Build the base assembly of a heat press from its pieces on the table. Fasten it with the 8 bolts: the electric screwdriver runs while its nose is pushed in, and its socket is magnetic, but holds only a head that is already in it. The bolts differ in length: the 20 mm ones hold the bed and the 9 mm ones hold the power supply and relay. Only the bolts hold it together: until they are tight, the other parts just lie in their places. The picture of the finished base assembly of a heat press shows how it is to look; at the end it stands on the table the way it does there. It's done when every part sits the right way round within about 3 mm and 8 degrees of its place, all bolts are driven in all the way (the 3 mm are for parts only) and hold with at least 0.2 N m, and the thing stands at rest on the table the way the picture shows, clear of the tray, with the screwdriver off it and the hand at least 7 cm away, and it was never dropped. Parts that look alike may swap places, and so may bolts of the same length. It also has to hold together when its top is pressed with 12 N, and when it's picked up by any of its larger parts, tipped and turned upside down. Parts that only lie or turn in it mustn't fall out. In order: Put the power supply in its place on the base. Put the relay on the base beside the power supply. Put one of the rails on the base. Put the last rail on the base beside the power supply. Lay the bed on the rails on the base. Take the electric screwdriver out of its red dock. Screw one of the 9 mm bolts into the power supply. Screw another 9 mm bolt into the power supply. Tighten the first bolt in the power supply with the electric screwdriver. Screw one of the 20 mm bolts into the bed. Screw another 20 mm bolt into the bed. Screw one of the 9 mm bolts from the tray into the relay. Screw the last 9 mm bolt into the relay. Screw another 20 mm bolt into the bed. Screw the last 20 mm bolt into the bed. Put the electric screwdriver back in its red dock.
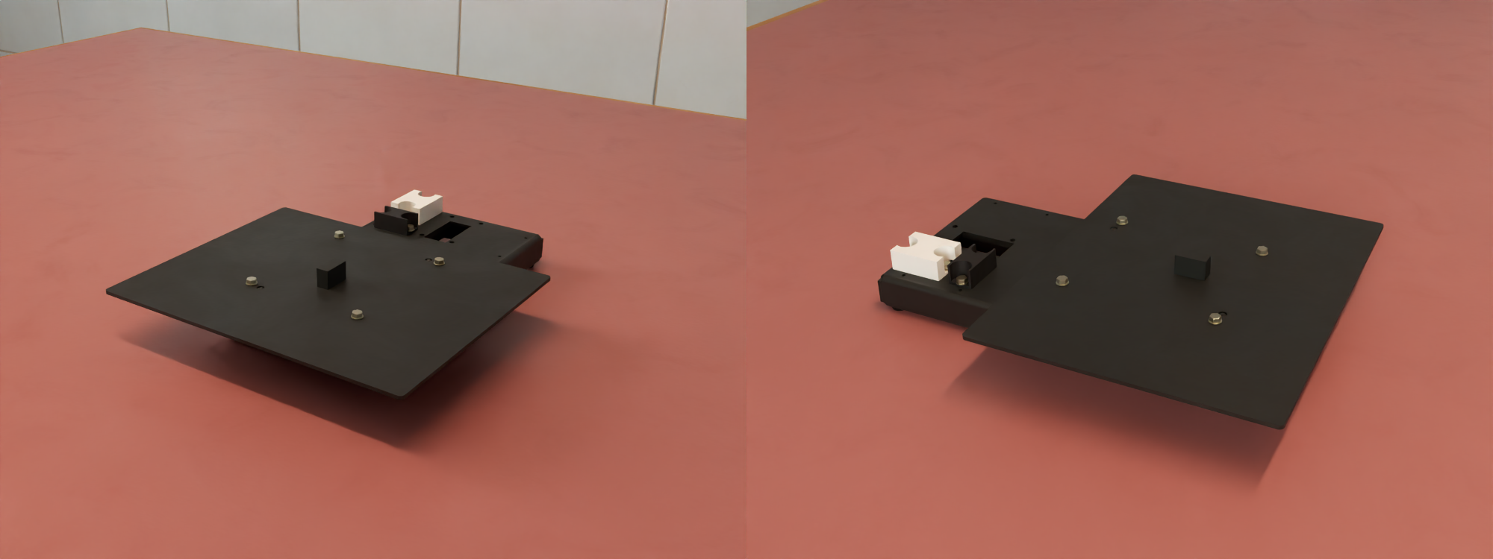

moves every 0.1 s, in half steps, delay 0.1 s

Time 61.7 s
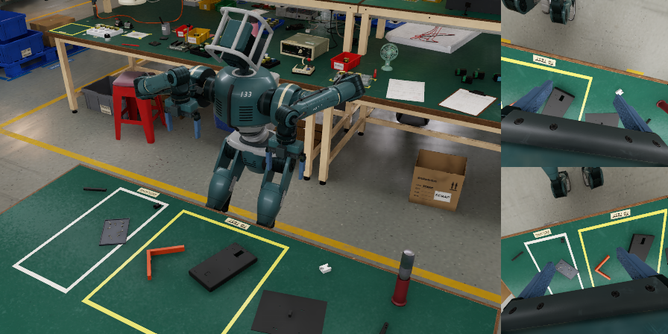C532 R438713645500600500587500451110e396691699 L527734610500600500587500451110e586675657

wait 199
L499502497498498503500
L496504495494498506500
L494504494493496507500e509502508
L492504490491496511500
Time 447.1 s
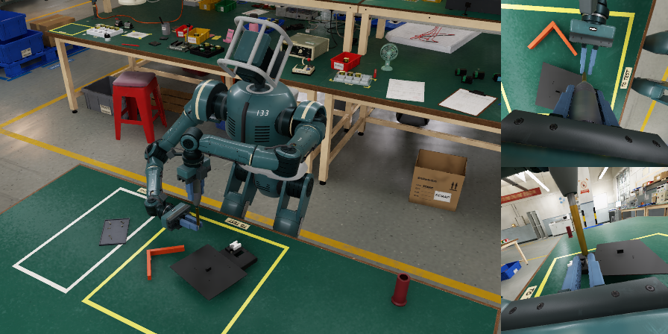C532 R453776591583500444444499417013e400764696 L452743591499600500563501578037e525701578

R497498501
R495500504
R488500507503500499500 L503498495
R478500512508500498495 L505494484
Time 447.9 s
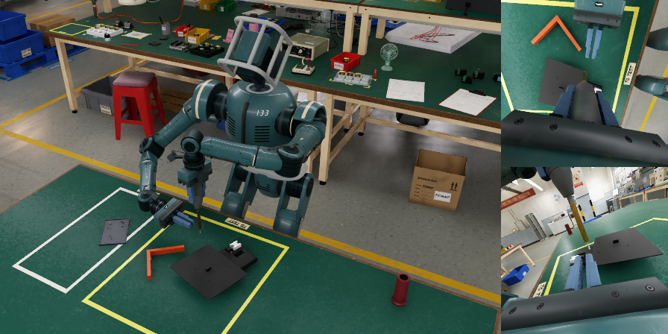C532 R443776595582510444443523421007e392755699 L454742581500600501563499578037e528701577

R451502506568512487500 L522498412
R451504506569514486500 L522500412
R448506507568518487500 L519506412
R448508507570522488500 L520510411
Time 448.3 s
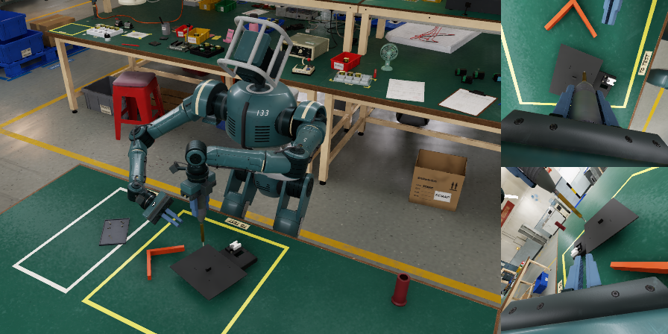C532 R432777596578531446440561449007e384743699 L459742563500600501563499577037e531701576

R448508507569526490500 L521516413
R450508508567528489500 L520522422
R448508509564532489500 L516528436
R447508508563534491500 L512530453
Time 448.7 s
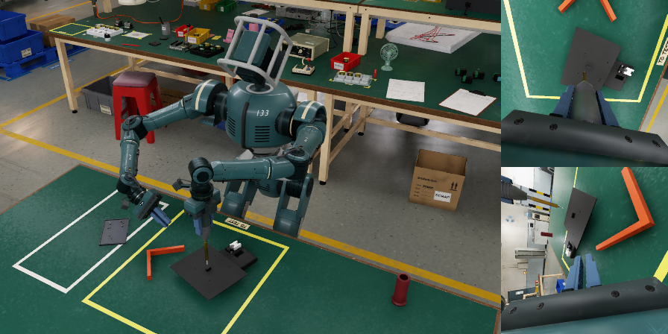C532 R422779597570551450440580497007e380732697 L463747546500600501563499578037e531703575

R445510507562538493500 L506530473
R446510505562540493500 L502526487
R448510507559544493500 L501520496
R448510507557546497500e494458480 L500514500
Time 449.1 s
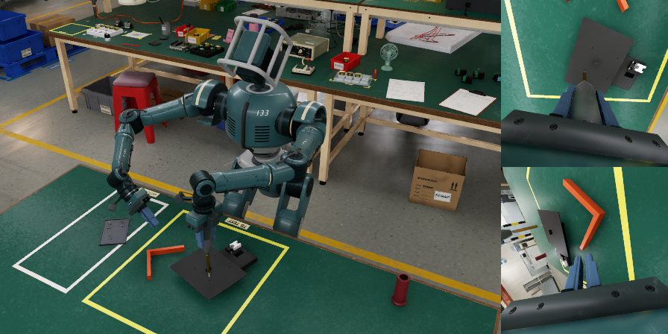C532 R410781599560568458451573548007e378724694 L464753542500600501563500577037e531706575

R448512509555548500500 L501510503
R447512508552552501500 L500506500
R447512508549554501500 L500502500
R447512508548556503500
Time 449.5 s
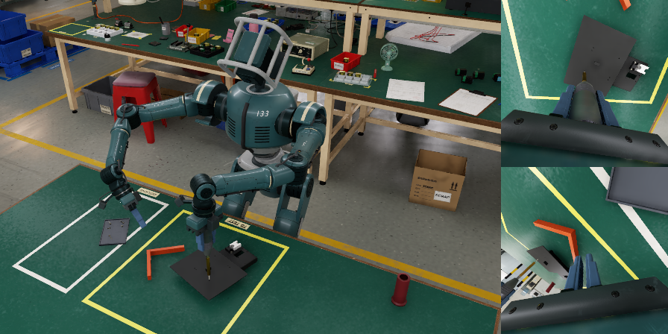C532 R399784600546583468476547585007e378717690 L464755542500600501563500578037e531707575

R447514508544558505500
R447514508542560506500
R447514508539562509500
R447516508537562510500
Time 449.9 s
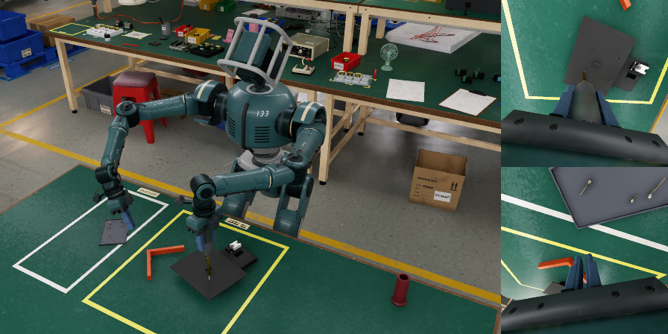C532 R387787602530593479515518597007e379712685 L464756542500600501563500578037e531707575

R448516509533564512500
R446516510531564515500
R446518510528564516500
R448520509525564516500
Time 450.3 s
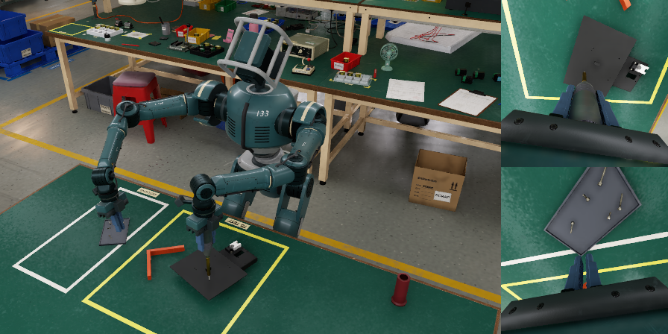C532 R376790604513599490557501582007e381710679 L464755542500600501563500578037e531707575

R456522509520556518500
R465524506515544514500
R478522505510530511500
R488520504506516506500
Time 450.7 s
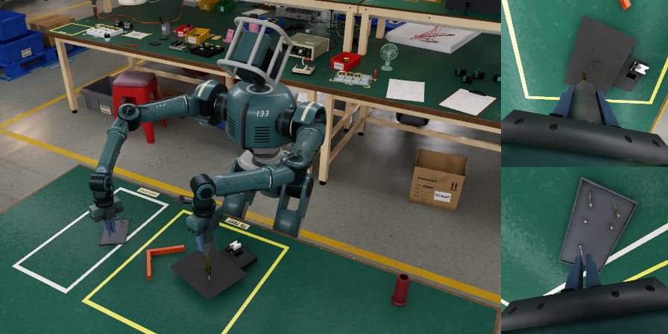C532 R368795605501600499581499559007e383711673 L464755542500600501563500578037e531707575

R494512501
R499506502500502500500
hold
hold
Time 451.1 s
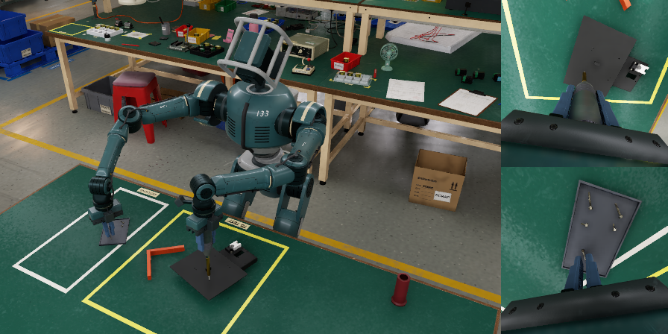C532 R368797605500600500583500556007e383712672 L464755542500600501563500578037e531707575

hold
hold
hold
hold
hold
hold
R500500500
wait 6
R500504500500498500500
R501508498500496500500
R501510498
R500510500500496500500
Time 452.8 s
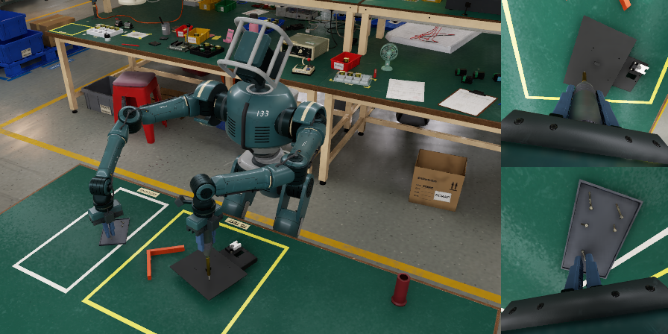C532 R368798605500600500582500558007e384713672 L464755542500600501563500578037e531707575

R500510500
R498508499
R498506499
R500504500
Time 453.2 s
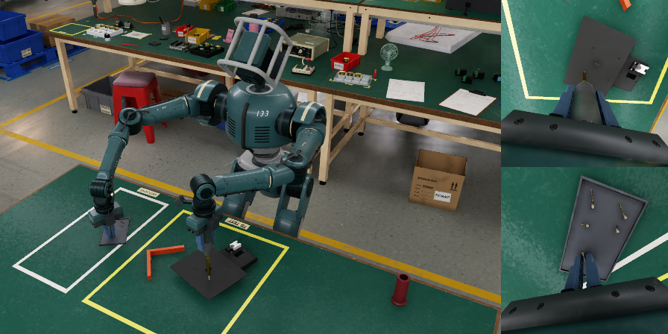C532 R367800605500600500581500559007e384714671 L464755542500600501563500578037e531707575

hold
R502502501
hold
R500504500
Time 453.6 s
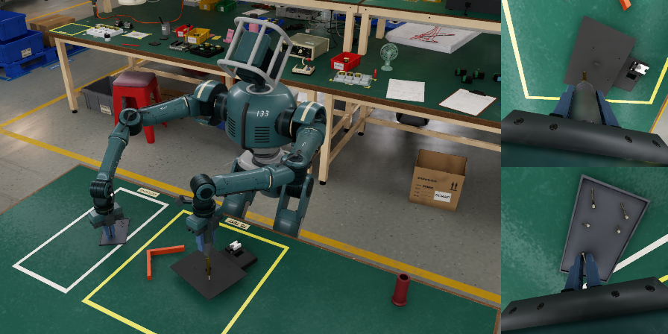C532 R368800605500600500581500559007e384714671 L464755542500600501563500578037e531707575

hold
R500500500
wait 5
R500500500500500500493
hold
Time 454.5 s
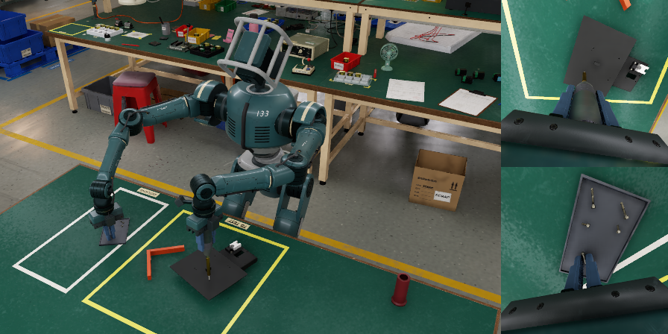C532 R368800605500600500581500559003e384714671 L464755542500600501563500578037e531707575

hold
hold
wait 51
L499500502
hold
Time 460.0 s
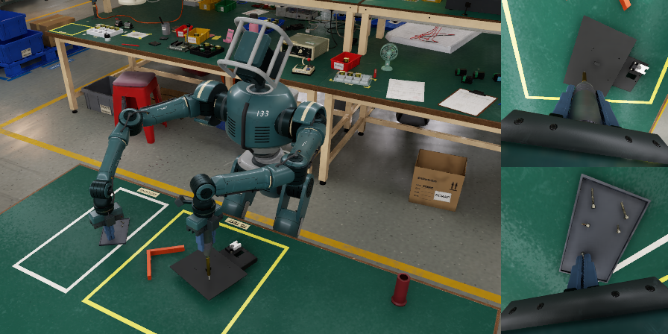C532 R368800605500600500581500559001e384714671 L464755542500600501563500578037e531707575

L500502500
L500502500
L500504500
L500504500
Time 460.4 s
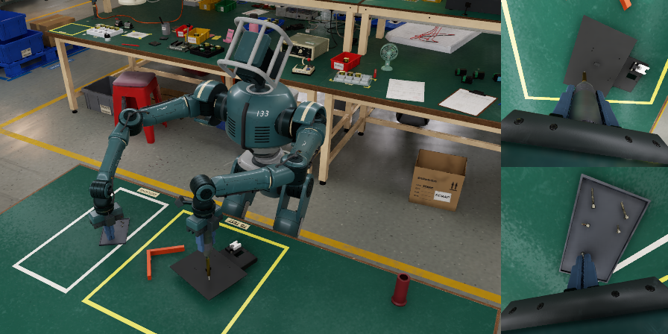C532 R368800605500600500581500559001e384714671 L463756542500600501563500578037e531708575

L500504500
L500502500
L500502500
L500502500
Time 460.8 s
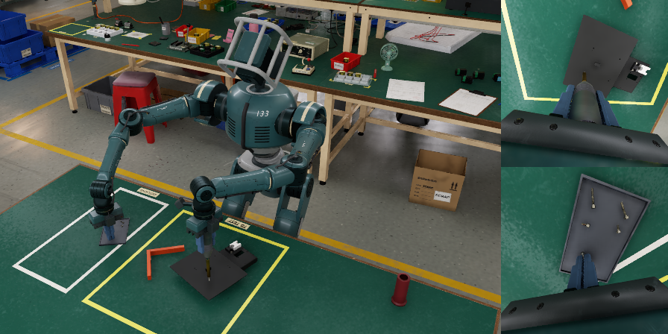C532 R368800605500600500581500559001e384714671 L463758542500600501563500578037e531708575

L500504500
hold
L500502500
L500502500
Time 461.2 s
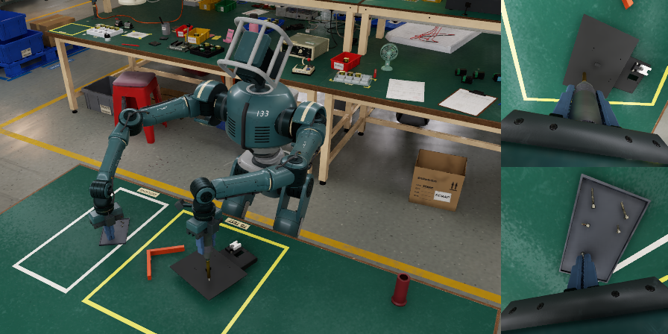C532 R368800605500600500581500559001e384714671 L463759542500600501563500578037e531709575

L500504500
L500502500
L500502500
L500502500
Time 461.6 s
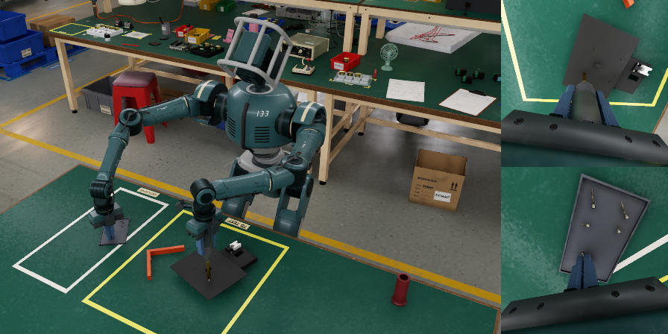C532 R368800605500600500581500559001e384714671 L463760542500600501563499578037e531709575

L500504500
hold
L500498500
hold
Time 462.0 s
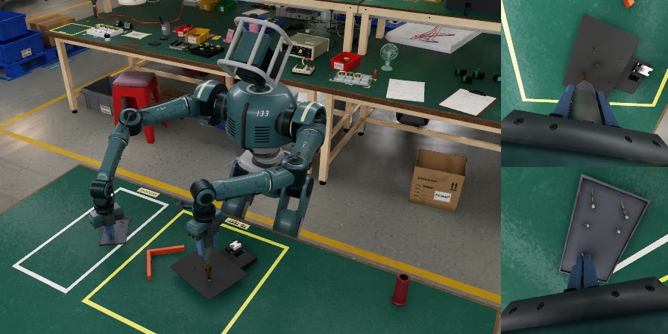C532 R368800605500600500581500559001e384714671 L463760542500600501563499578037e531709575

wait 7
L500500500
L500504500
L500508500
L500510500
L500510500
hold
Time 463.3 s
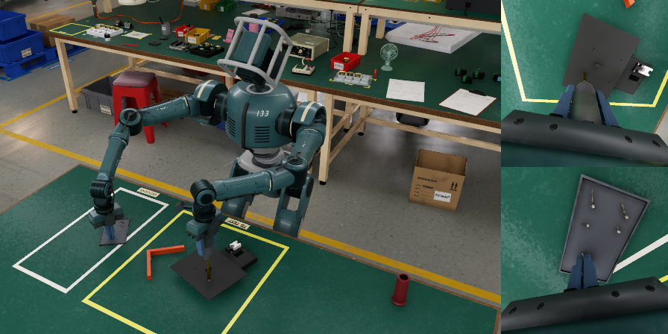C532 R368800605500600500581500559001e384714671 L463760542500600501563500578037e531710575

L500510500
hold
hold
L500510500
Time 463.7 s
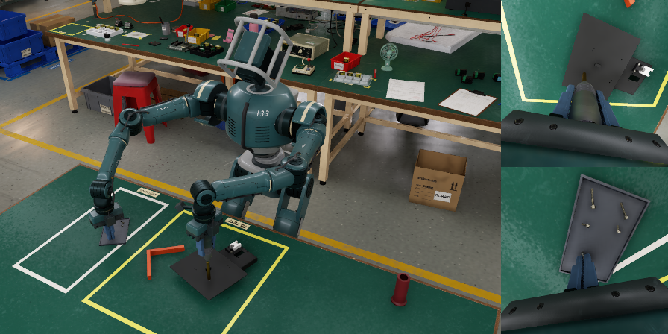C532 R368800605500600500581500559001e384714671 L463761542500600501563500578037e531710575

hold
hold
L500510500
hold
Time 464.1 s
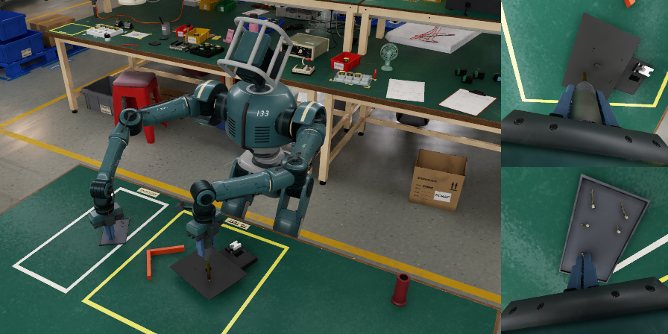C532 R368800605500600500581500559001e384714671 L463761542500600501563500578037e531710575

L500510500
hold
L500510500
hold
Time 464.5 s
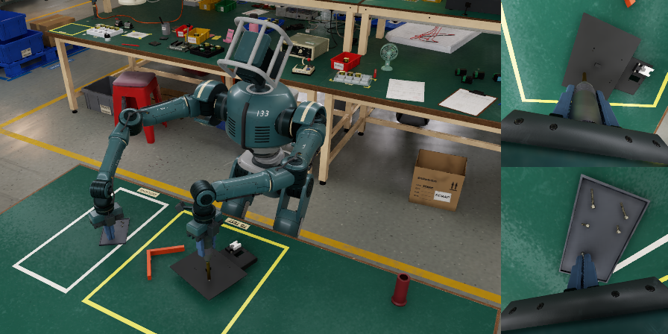C532 R368800605500600500581500559001e384714671 L463761542500600501563500578037e531710575

L500510500
hold
L500512500
hold
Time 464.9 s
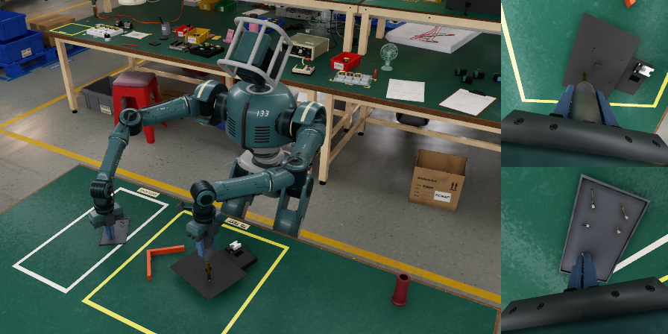C532 R368800605500600500581500559001e384714671 L463761542500600501563500578037e531710575

L500510500
hold
hold
L500510500
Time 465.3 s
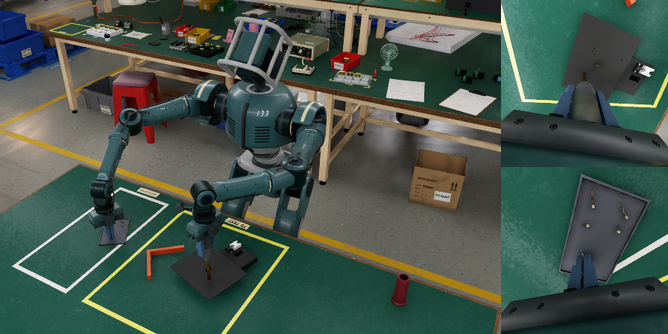C532 R368800605500600500581500559001e384714671 L463761542500600501563500578037e531710575

hold
hold
L500512500
hold
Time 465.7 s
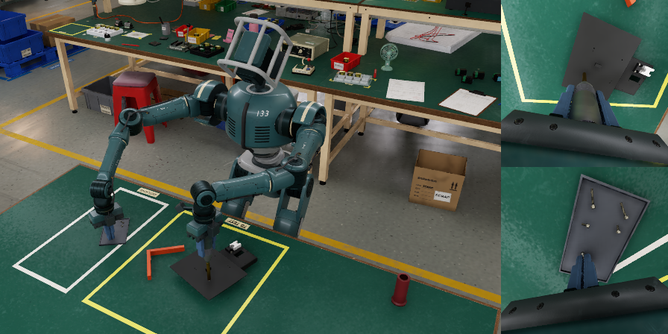C532 R368800605500600500581500559001e384714671 L463762542500600501563500578037e531710575

L500510500
hold
L500510500
hold
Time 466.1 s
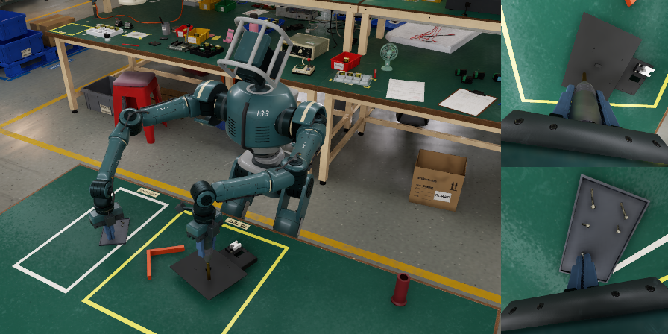C532 R368800605500600500581500559001e384714671 L463762542500600501563500578037e531710575

hold
hold
L500512500
hold
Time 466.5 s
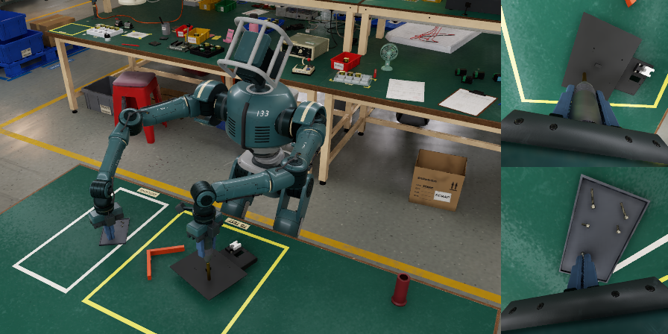C532 R368800605500600500581500559001e384714671 L463762542500600501563500578037e531710575

L500510500
hold
L500510500
hold
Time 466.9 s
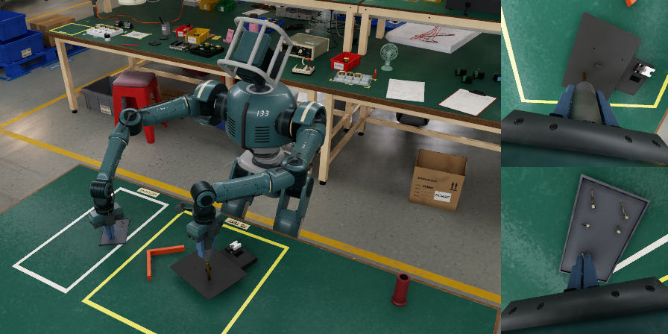C532 R368800605500600500581500559001e384714671 L463762542500600501563500578037e531710575

L500512500
hold
hold
hold
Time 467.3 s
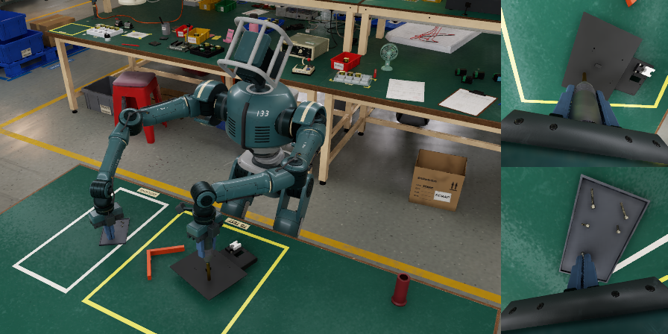C532 R368800605500600500581500559001e384714671 L463762542500600501563500578037e531711575

hold
L500512500
hold
hold
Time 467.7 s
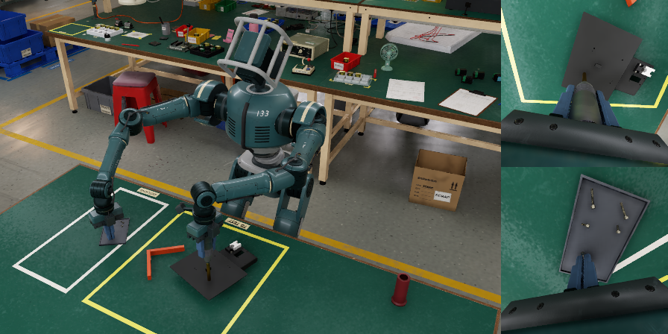C532 R368800605500600500581500559001e384714671 L463762542500600501563500578037e531711575

hold
hold
hold
L500512500
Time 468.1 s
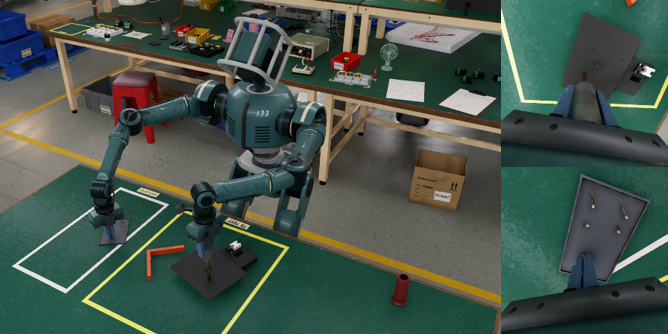C532 R368800605500600500581500559001e384714671 L463762542500600501563500578037e531711575

hold
hold
hold
hold
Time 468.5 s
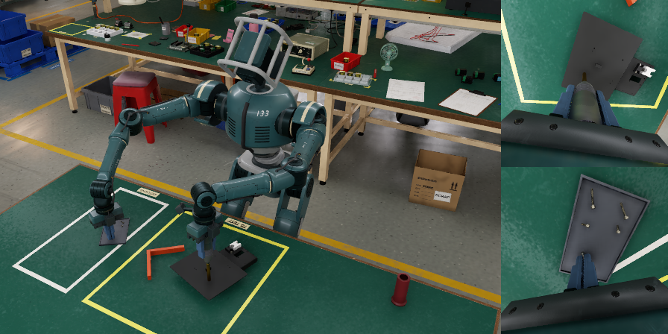C532 R368800605500600500581500559001e384714671 L464763542500600501563500578037e531711575

L500512500
hold
hold
hold
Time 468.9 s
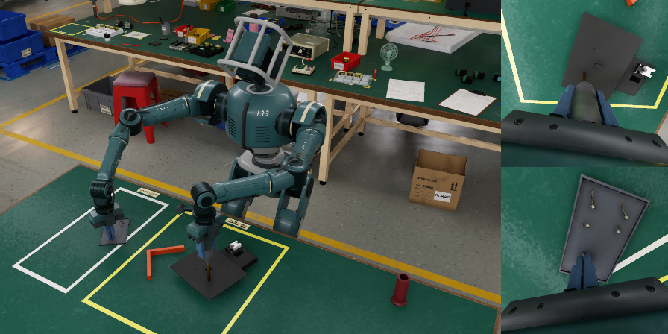C532 R368800605500600500581500559001e384714671 L464763542500600501563500578037e531711575

hold
hold
hold
hold
